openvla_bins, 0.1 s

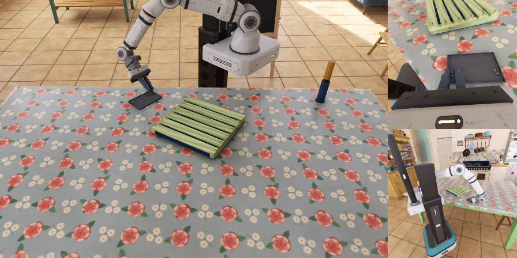R -226 -207 1630, 58 82 -1, -68 47 -57, 12. Base. Camera 1672, 0 -77 -64

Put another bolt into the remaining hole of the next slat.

128 128 129 128 130 130 27 128 128 128
